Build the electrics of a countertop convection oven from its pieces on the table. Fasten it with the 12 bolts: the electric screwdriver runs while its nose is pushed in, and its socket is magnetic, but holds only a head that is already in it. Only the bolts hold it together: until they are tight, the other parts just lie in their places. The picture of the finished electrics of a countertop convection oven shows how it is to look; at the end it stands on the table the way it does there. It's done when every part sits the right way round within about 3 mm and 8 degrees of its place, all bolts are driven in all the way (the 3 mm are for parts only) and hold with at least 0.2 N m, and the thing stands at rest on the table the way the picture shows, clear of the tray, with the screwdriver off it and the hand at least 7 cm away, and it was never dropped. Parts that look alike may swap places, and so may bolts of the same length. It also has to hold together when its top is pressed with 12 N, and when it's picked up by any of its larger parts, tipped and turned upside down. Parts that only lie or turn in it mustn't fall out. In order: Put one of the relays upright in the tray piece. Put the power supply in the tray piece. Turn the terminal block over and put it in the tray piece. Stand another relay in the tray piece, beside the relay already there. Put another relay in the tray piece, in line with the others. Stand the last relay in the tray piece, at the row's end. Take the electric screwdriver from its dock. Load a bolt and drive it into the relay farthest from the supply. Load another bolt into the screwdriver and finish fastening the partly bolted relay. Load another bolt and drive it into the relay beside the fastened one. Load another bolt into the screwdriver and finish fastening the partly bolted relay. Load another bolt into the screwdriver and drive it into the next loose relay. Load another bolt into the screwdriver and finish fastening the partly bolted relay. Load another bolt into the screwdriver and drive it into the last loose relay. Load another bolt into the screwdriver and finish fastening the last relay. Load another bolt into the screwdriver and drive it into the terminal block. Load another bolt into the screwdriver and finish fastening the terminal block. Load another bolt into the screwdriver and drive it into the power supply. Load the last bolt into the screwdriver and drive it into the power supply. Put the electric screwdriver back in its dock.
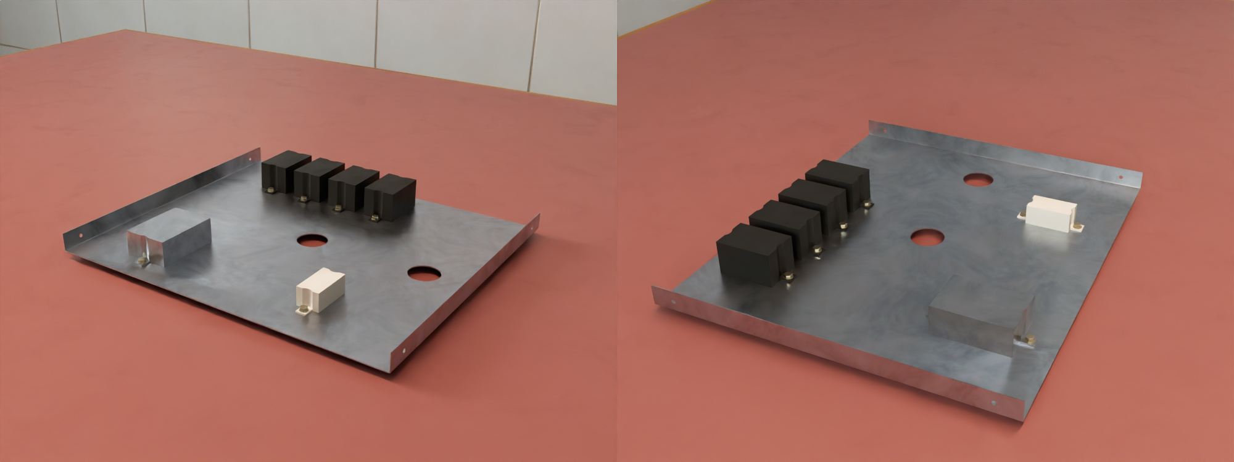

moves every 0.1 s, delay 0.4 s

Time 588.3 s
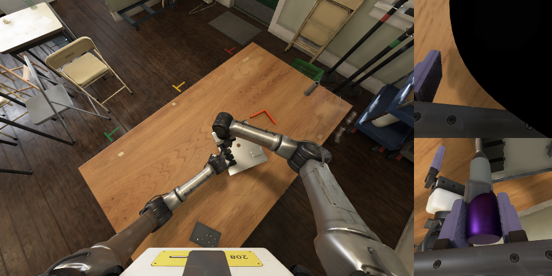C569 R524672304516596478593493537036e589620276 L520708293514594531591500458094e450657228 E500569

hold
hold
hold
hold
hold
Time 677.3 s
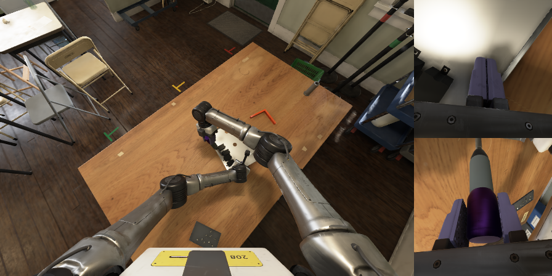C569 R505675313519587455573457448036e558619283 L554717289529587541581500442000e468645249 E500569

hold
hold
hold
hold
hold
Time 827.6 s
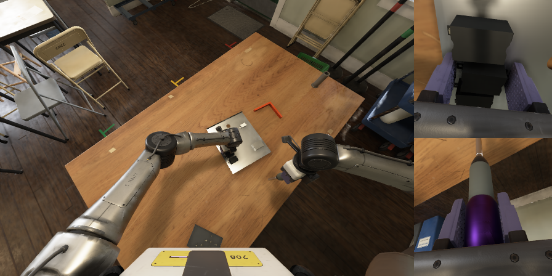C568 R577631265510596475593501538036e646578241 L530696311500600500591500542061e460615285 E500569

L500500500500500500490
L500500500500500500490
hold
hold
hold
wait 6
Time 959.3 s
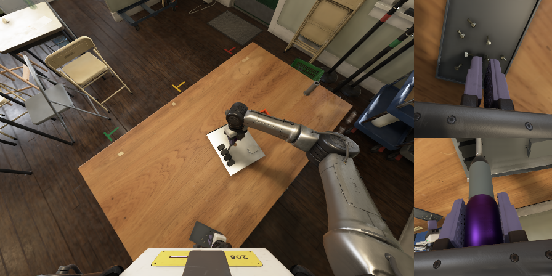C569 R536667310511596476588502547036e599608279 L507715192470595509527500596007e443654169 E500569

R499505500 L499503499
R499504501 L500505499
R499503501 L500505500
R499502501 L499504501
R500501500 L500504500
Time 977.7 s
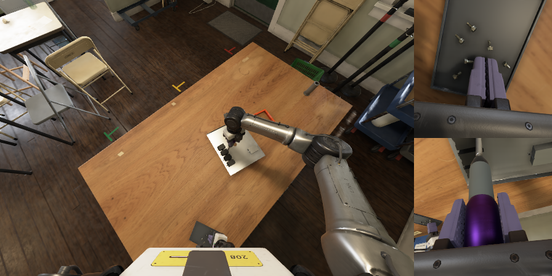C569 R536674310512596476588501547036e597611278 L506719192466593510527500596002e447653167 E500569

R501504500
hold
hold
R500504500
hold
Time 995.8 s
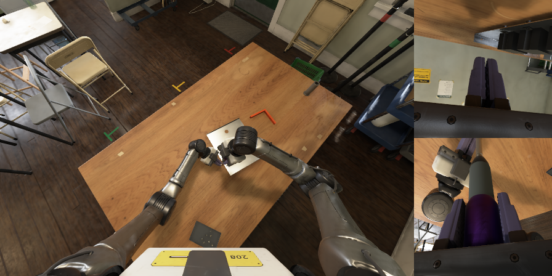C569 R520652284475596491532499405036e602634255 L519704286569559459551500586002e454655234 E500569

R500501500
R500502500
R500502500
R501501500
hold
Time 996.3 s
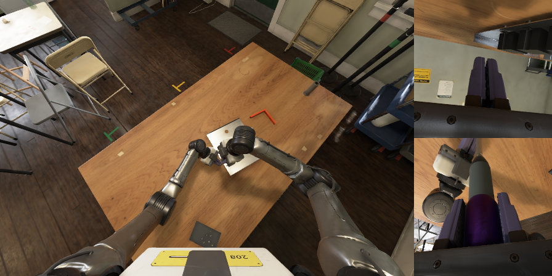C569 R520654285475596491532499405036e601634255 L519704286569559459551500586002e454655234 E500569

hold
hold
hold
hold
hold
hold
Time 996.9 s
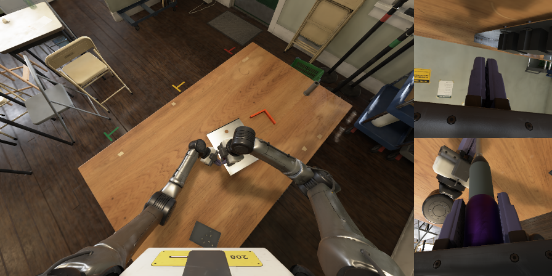C569 R520654285475596491532499405036e601634255 L519704286569560459551500586002e454655234 E500569

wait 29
R501500500
hold
hold
hold
hold
hold
hold
L500499501499500499500
hold
hold
L500499500
hold
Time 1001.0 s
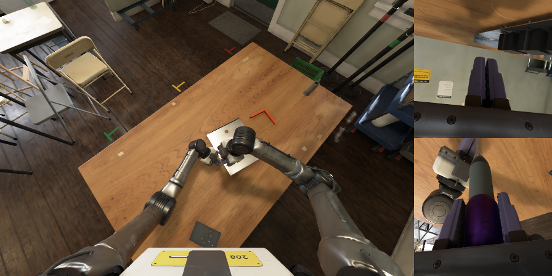C569 R520654285475596491532499405036e601634254 L519704286569559459551500586002e454655234 E500569

hold
R500500501
hold
hold
R500500500
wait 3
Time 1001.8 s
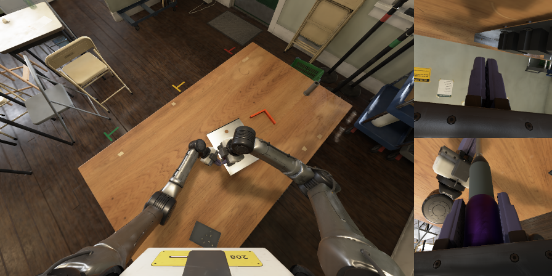C569 R520654285475596491532499405036e601634255 L519704286570559459551500586002e454655234 E500569

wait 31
R500499500
hold
R500499500500498500500
R500500500500494500500
R500500500500487500500
R500500500500478500500
R500499500500471500500
R500499499500466500500
R501499499500464500500e500481521
R502499498500463500500e503475525
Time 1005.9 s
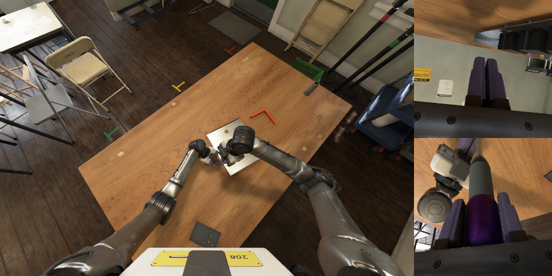C569 R520654285476596488544499410036e601633257 L519704286570559459551500586002e454655234 E500569

R503499499500462500500
R502499499500462500500e497480520
R501500499500462500500e496477521
R502499500501462500500
R503499500500463500500e495476520
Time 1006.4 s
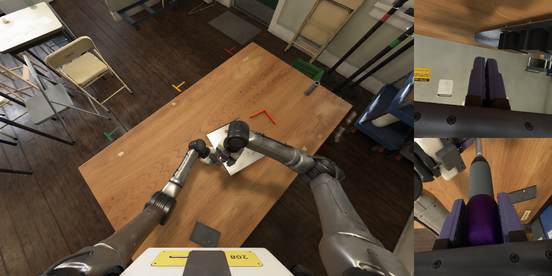C569 R521654284488596476588500453036e601624267 L519704286570559459551500586002e454656234 E500569

R502499500500465500500e495476519
R502499501500470500500
R501500501500477500500
R501500501500486500500
R500500501500493500500
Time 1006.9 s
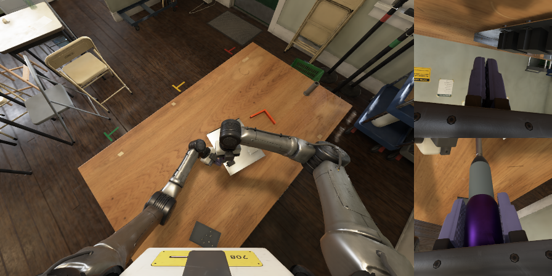C569 R522654284506596474597501525036e598612277 L519704286570559459551500586002e454655234 E500569

hold
R500500500
hold
hold
hold
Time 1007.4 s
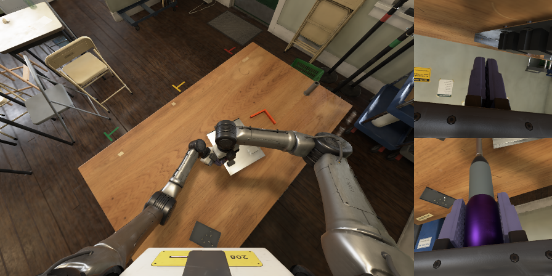C569 R522654284512596476588501548036e597610279 L519704286570559459551500586002e454655234 E500569

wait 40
R500500501
hold
R501500501
R501500501
hold
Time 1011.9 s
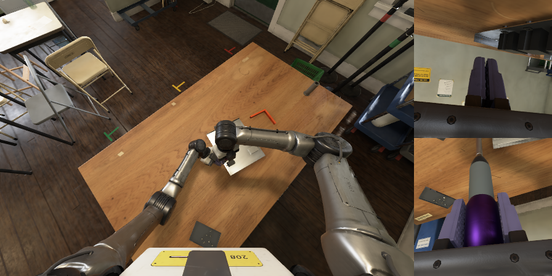C569 R522654284512596476588501548036e597610279 L519704286570559459551500586002e454655234 E500569

hold
hold
hold
hold
hold
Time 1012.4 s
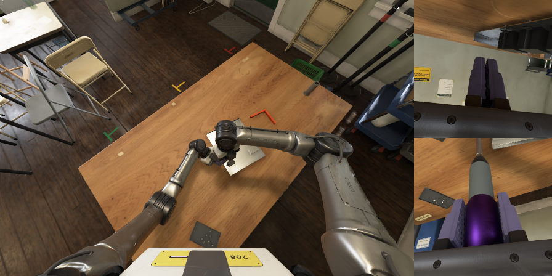C569 R522655284512596476588501547036e597610279 L519704286570559459551500586002e454655234 E500569

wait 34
L500501500500500500514
hold
hold
hold
hold
hold
hold
R502499499 L498500502
R503498497 L495501504
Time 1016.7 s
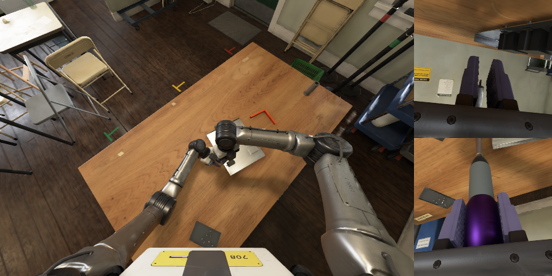C569 R523655284512596476588501547036e597610279 L519704286570559459551500586016e454655234 E500569

R507496495 L489501505502501500500
R509496494 L484501505504503499493
R510499500 L482501501508509497500
R509503508 L483501495514516495500
R506510518 L487500486520523492500
R504517524 L491501477524529489500
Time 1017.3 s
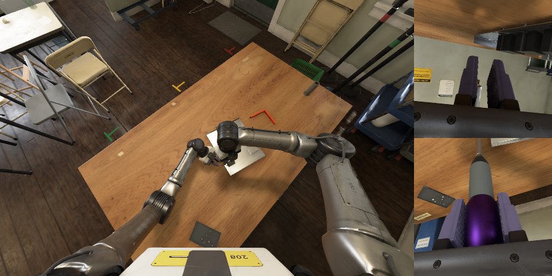C569 R525654282512596476588501548036e600610278 L515705288569559459552498585016e452655235 E500569

R502520523 L494501472526533488500
R500518519 L494502472527533488500
R499513511 L494501473526533487500
R498509505 L494501473525534487500
L495501472525534487500
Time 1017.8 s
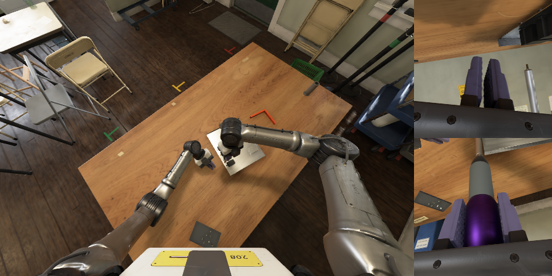C569 R528661292512596476588501547036e600610277 L509705278558567454581458542007e443657231 E500569

R500501501 L495502471525535487500
L495501470524536487500
L495500471523536487500
L495500472522536487500
L494501473522536487500
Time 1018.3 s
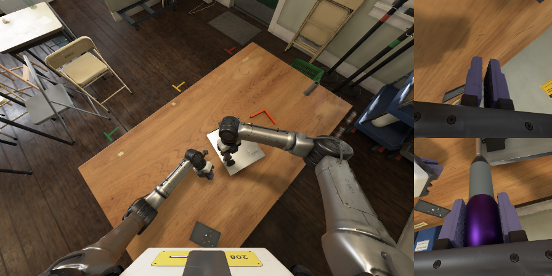C569 R527665294512596476588501547036e598612277 L506706265547575454574438474007e432658225 E500569

L493501473521537488500
R500499500 L492501472521537489500
L493501471520538489500
L494502469520539489500
L495502470519539490500
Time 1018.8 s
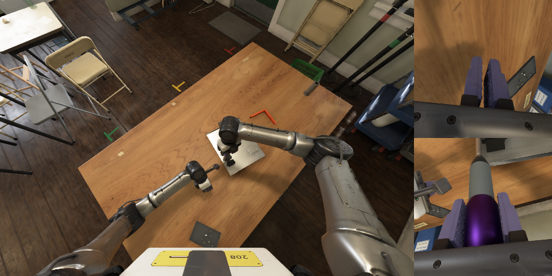C569 R527665294512596476588501547036e598612277 L503706249535585460515453413007e420656223 E500569

L494501469518539491500
L494500469518540491500
L494500468518542492500
L494501468517542494500
L495502468516542495500
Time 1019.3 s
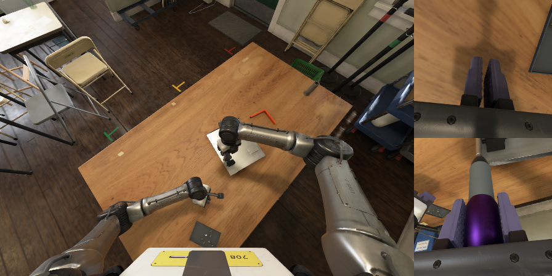C569 R528665294512596476588501547036e598612277 L500707233526592470446488417007e411653224 E500569

L494501468514542496500
L494499467513542497500
L493499467512542499500
L493500468511543500500
L493501468510542501500
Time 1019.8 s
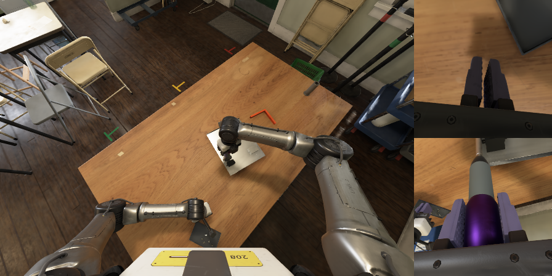C569 R528665294512596476588501547036e598612277 L497708217517596480405511471007e408651228 E500569

L494500466509542503500
L494501465507541504500
L494503469505538505500
L495507476504531505500
L497509482502522504500
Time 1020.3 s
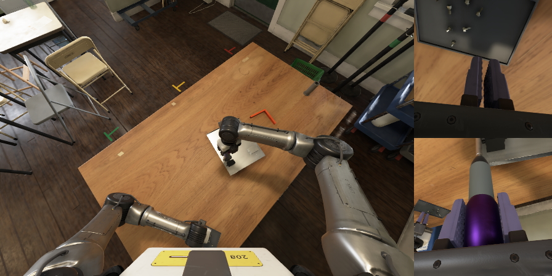C569 R527665294512596476588501547036e598612277 L493707200506599491413509548007e415652234 E500569

L499509489501513502500
L499508496500505501500
L499505500
hold
L500500500500500500500
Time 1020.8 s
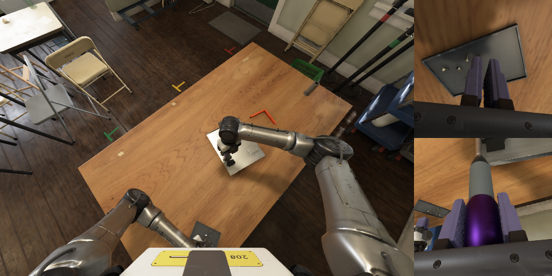C569 R528665294512596476588501547036e598612277 L491711188496600497446500584007e427654236 E500569

hold
hold
hold
L501500500
hold
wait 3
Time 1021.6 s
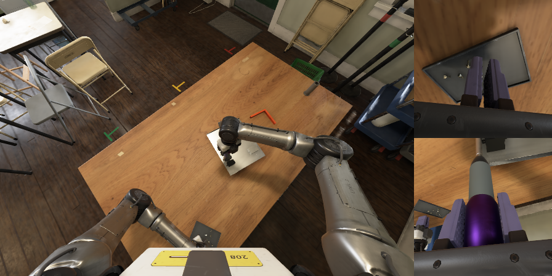C569 R527665294512596476588501547036e598612277 L491712188495600497447500585007e427654236 E500569

hold
hold
hold
hold
hold
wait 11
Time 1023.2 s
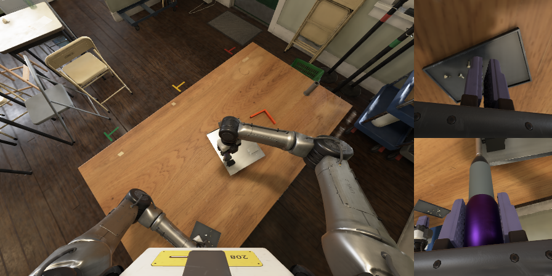C569 R527665294512596476588501547036e598612277 L491712188495600497447500584007e427654236 E500569

hold
hold
hold
hold
hold
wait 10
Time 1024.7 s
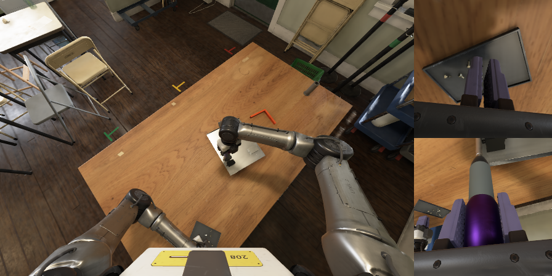C569 R527665294512596476588501547036e598612277 L491712188495600497447500585007e427654236 E500569

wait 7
L499501500499501502500
R501500501 L498503500497502506500
R501501502 L499505500494503510500
R502502502 L499507500493504513500
R501504501 L498507500493505512500
R501505501 L498506499494504510500
R500506501 L498504499496502507500
R501506502
R501507502 L500501500
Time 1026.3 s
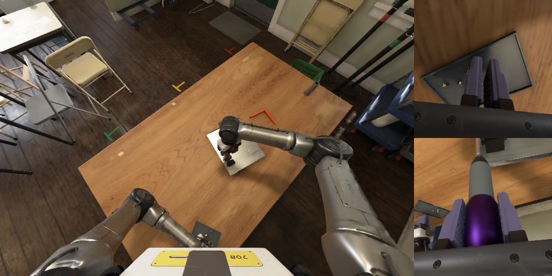C569 R528666295512596476588501547036e599612277 L490715188480598490451499587007e433655236 E500569

R501506502
R500505501 L500503500
R500504501 L500505500
R500503501 L500506500
R501502501 L500505500
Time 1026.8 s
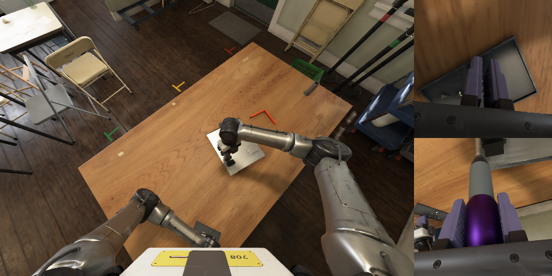C569 R528670295512596476588501547036e598613276 L490716187472595486453500589007e435655236 E500569

L500504500
L500504500
R500499501 L500503500
hold
L500502501500500500493
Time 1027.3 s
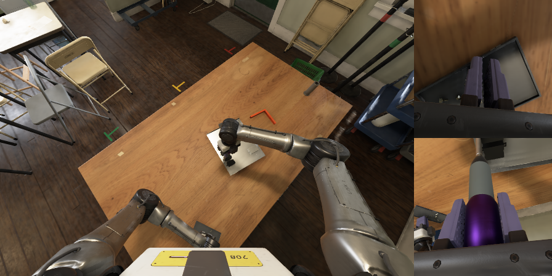C569 R529672295512596476588501547036e598614276 L490719187472595486453500589007e435655236 E500569

hold
hold
hold
L499502501
hold
hold
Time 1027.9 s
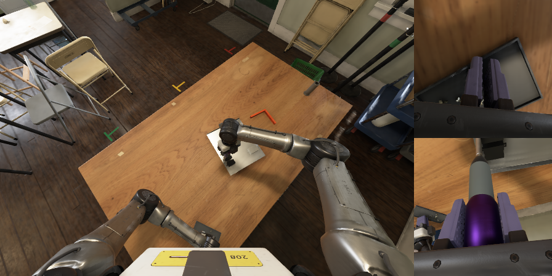C569 R529672295511596476588501547036e598614276 L490719187473595486454500589002e435655236 E500569

hold
hold
hold
hold
hold
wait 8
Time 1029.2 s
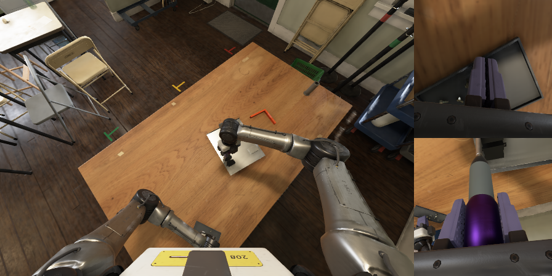C569 R529672295511596476588501547036e598614276 L490719187473595486454500589002e435655235 E500569

R500500500
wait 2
R499499501
hold
R500500501
hold
R500500501
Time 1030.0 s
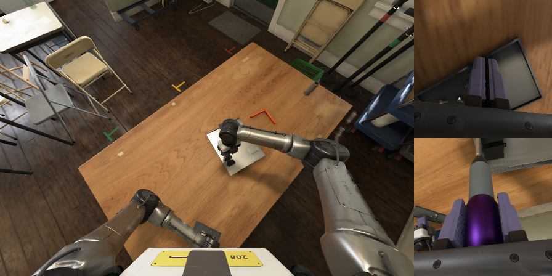C569 R529672295512596476588501547036e598614276 L490719187473595486454500589002e435655235 E500569

R499500501
R499501501
R500501500
R500501500
R500500500
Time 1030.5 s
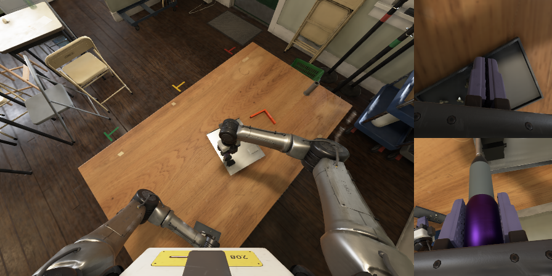C569 R529673296512596476588501547036e598615276 L490719187473595486454500589002e435655235 E500569

hold
hold
hold
hold
hold
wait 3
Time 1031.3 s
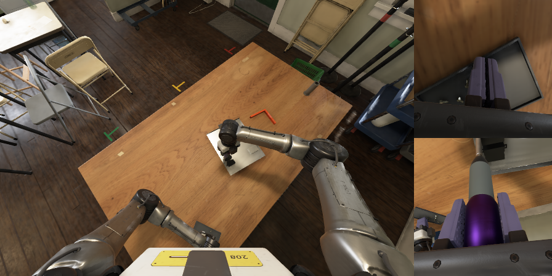C569 R528674295512596476588501547036e597615276 L490719187473595486454500589002e435655235 E500569

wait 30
R500500500
R500502500
R500503500
R500504500
hold
R501503499
R501504499
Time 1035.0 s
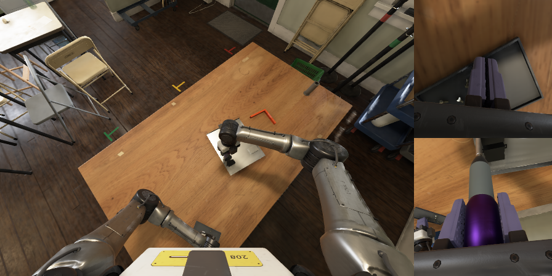C569 R528674295512596476588501547036e597615276 L490719187473595486454500589002e435655235 E500569

hold
hold
hold
R501504500
hold
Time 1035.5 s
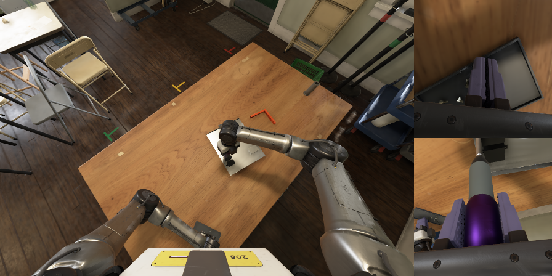C569 R528674295511596476588501547036e597615275 L490719187473595486454500589002e435655235 E500569

R500504500
hold
hold
R501504499
hold
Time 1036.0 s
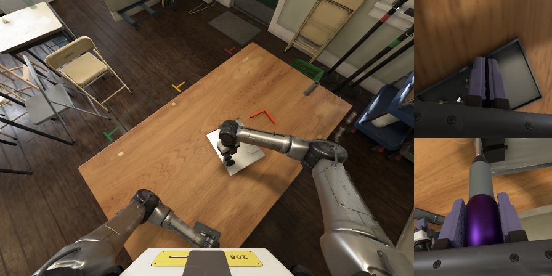C569 R528675295511596476588502547036e597615275 L490719187473595486454500589002e435655235 E500569

R501505499
hold
hold
hold
hold
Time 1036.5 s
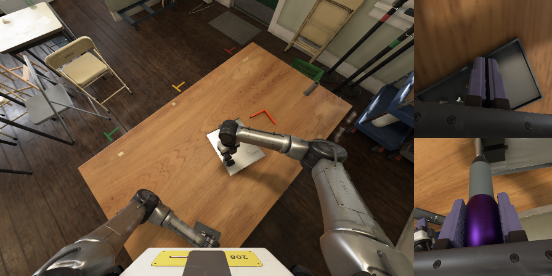C569 R528675295511596476588501547036e597616275 L490719187473595486454500589002e435655235 E500569

hold
R501504499
hold
R501505499
hold
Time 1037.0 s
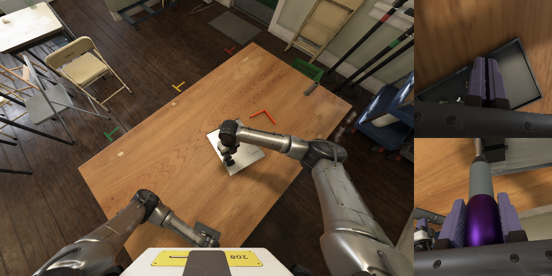C569 R528675295511596476588501547036e597616275 L490719187473595486454500589002e435655235 E500569

hold
hold
hold
R501504499
hold
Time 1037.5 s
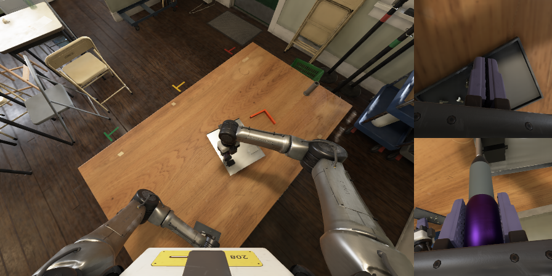C569 R528675295511596476588502547036e597616275 L490719187473595486454500589002e435655235 E500569

R501505499
hold
hold
hold
hold
